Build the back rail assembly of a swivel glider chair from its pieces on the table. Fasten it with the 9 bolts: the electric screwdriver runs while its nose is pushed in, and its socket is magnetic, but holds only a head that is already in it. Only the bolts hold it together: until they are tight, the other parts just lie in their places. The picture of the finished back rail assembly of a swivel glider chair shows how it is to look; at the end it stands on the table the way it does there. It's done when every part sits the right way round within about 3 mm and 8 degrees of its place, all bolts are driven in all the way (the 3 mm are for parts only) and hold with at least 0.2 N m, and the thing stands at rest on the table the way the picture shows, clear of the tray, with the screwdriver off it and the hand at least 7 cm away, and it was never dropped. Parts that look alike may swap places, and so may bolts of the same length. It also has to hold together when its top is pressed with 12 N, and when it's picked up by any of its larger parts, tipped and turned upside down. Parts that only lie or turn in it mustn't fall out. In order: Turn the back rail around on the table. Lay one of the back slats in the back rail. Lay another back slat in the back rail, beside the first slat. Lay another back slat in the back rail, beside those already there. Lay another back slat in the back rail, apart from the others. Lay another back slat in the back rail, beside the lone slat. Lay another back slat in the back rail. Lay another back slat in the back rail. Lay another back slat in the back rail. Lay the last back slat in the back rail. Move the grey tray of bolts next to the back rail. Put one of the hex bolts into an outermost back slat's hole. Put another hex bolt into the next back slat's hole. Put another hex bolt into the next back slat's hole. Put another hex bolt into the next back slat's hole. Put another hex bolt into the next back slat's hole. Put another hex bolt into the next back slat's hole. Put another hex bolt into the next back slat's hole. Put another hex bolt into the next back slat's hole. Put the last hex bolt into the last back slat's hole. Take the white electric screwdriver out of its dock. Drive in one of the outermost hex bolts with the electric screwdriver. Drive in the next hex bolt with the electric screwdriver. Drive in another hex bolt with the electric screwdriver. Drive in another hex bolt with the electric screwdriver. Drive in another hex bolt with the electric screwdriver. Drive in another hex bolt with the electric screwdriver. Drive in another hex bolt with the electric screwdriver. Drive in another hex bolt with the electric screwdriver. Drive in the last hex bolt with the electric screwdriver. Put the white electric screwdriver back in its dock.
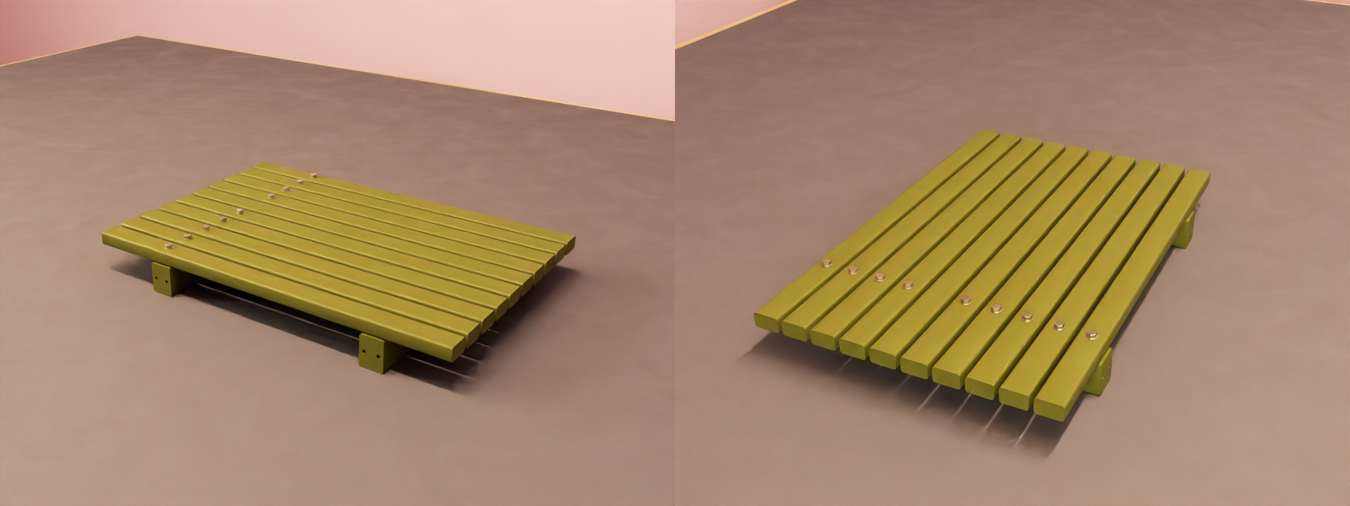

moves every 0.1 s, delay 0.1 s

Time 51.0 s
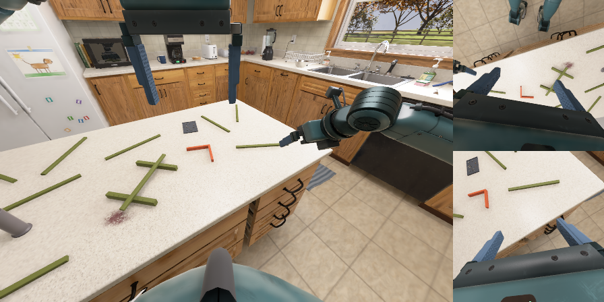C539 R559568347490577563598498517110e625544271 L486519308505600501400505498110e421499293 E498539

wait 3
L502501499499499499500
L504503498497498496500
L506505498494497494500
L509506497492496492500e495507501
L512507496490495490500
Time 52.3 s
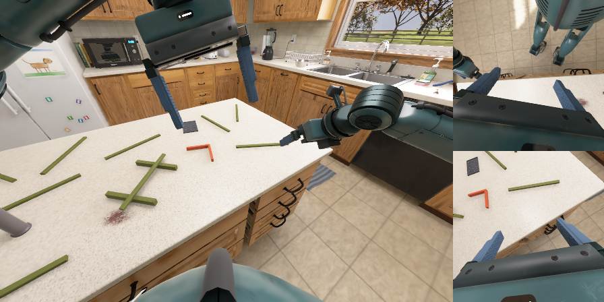C539 R559568347490577563598498517110e625544271 L497524304539588474409531472110e416506295 E498539

L521491500472482481500e484520501
L520486505469479480500
L518482512465477480500e482525500
L514479522462475481500
L509478533458474482500e482525496
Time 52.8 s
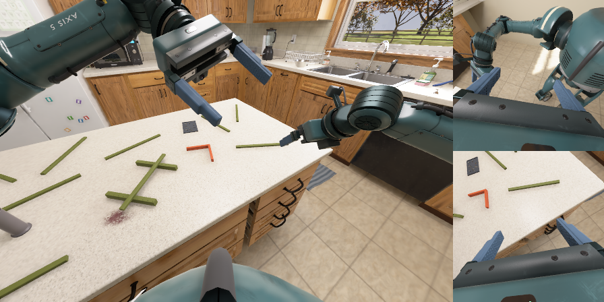C539 R559568347490577563598498518110e625544271 L507518306578546457442527424110e408518296 E498539

Re500498500 L503480545454472482500
L494485558451471482500e480528493
L484494570448470483500
L474508579445470483500e481529488
Re500503501 L463525586442469483500
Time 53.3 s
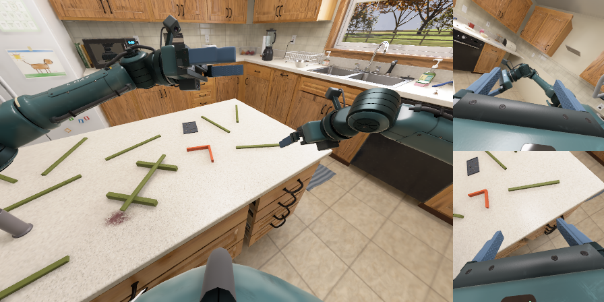C539 R559569347490577563598498518110e625544270 L505512334599490492488457411110e398534293 E498539

L452544586441469484500e481526484
L442564583440469484500
L435575572441469484500
L430587558442468483500
L428587543445468483500
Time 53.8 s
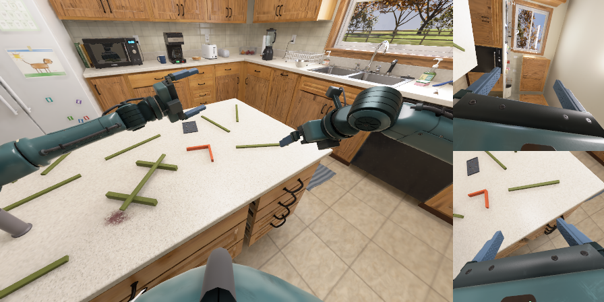C539 R559568347490577563598498517110e625544271 L477540375578493562494400496110e388546285 E498539

L429580529449468484500
L431570517453468485500
L436562506458468486500
L440556496461468487500
L445552488464469488500
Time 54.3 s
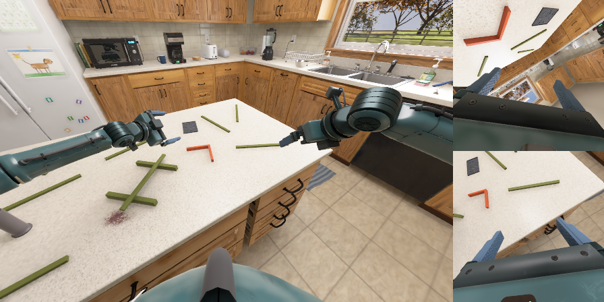C539 R559568347490577563598498517110e625544271 L441578388538543582448437557110e382549278 E498539

L450547480466469489500
L456543473468470491500
L462537468470472492500
L468532465472475494500
L474525465474478495500
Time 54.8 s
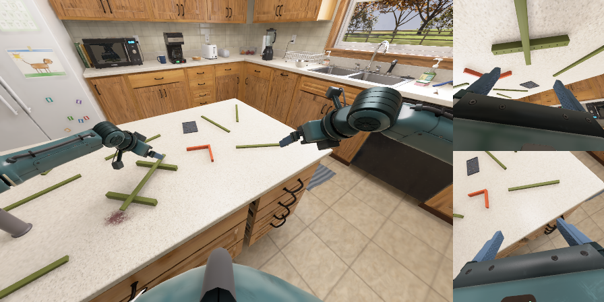C539 R559568347490577563598498517110e625544270 L416601376510582557411483541110e381549275 E498539

L481518468476481497500e503503503
L488512474479485499500
L495507481482490500500e508505510
Re500499500 L500502488485494500500
L504500492487497500500e513507513
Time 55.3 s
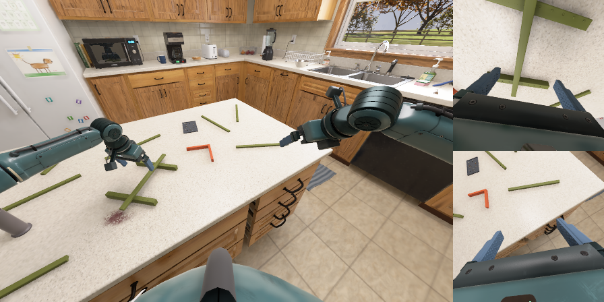C539 R559568347490577563598498517110e625543271 L408609362502597523402498517110e382550277 E498539

L507499495488499499500
L508501496490501499500e513509513
L508499498492502499500
L508500498494502499500e510506508
L506498499496502499500
